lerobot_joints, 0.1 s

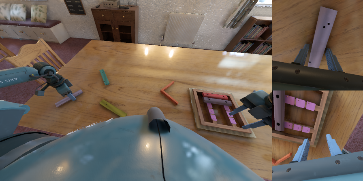R joints 55 94 -57 132 -89 87 100, 299 -370 131, 0 0 -100, -88 -47 0, 46. L joints 74 89 -97 107 -97 68 -17, 342 467 12, 0 0 -100, 58 81 0, 46. Torso joints 328. Base. Camera 102 13 488, 59 11 -80, 18 -98 0
{"right_j1.pos": 54.7, "right_j2.pos": 94.3, "right_j3.pos": -56.8, "right_j4.pos": 131.7, "right_j5.pos": -89.5, "right_j6.pos": 86.7, "right_j7.pos": 100.2, "right_grip.pos": 42, "left_j1.pos": 73.7, "left_j2.pos": 89.2, "left_j3.pos": -96.7, "left_j4.pos": 106.6, "left_j5.pos": -97.0, "left_j6.pos": 68.0, "left_j7.pos": -17.0, "left_grip.pos": 41, "t1.pos": 328.2, "forward.pos": 0.0, "left.pos": 0.0, "turn_left.pos": 0.0}

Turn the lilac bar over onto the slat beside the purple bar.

{"right_j1.pos": 54.7, "right_j2.pos": 94.3, "right_j3.pos": -56.8, "right_j4.pos": 131.7, "right_j5.pos": -89.5, "right_j6.pos": 86.7, "right_j7.pos": 100.2, "right_grip.pos": 42, "left_j1.pos": 73.7, "left_j2.pos": 89.2, "left_j3.pos": -96.7, "left_j4.pos": 106.6, "left_j5.pos": -97.0, "left_j6.pos": 68.0, "left_j7.pos": -17.0, "left_grip.pos": 5, "t1.pos": 328.1, "forward.pos": 0.0, "left.pos": 0.0, "turn_left.pos": 0.0}
